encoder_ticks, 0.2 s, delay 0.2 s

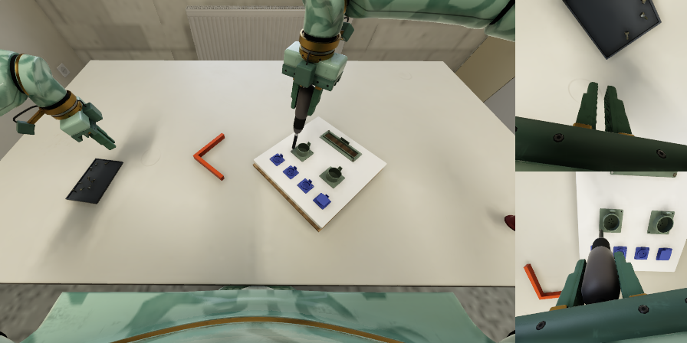R joints 118 24 -105 87 -106 101 -116, 546 -110 210, 0 -1 -100, -57 -82 1, 34. L joints 77 64 -68 83 -127 103 107, 531 432 92, 2 -11 -99, 85 53 -4, 11. Torso joints 249. Base. Head 0 58. Camera 173 0 509, 53 0 -85, 0 -100 0
3393,2322,859,3041,843,3197,731,34,2922,2781,1280,2996,606,3222,3261,11,249,0,0,2048,2048,2708

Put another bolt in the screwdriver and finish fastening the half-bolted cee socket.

3394,2322,859,3042,844,3198,730,0,2865,2751,1286,2892,544,3175,3477,11,249,0,0,2048,2048,2708
